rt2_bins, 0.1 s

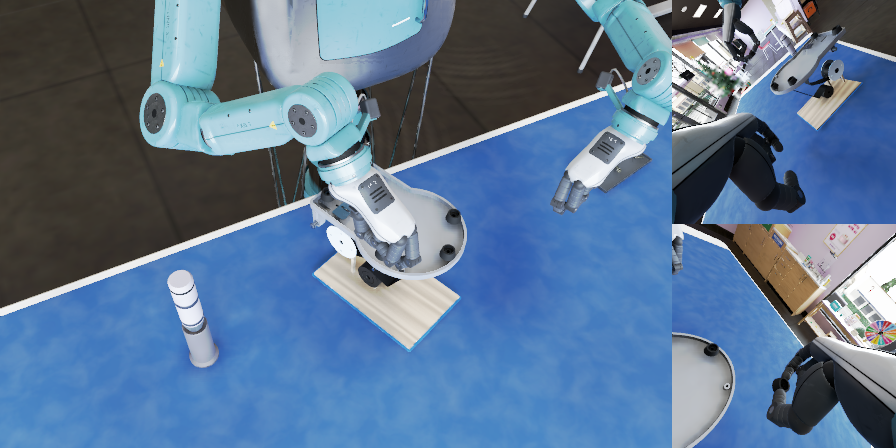R 531 -196 277, 0 0 -100, 96 28 -1, 9, tips 17 30 107, 19 62 109, 6 45 63. L 518 156 191, 0 0 -100, -26 97 0, 21, tips 17 -22 106, 17 -72 108, 6 -43 74. Base. Camera 963 -477 980, -56 28 -78, 44 90 0

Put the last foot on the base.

0 125 138 118 128 129 132 255 128 128 128 128 128 128 128 128 128 128 128 128 128 128 128 201 128 128 128 128 128 128 128 128 128 128 128 128
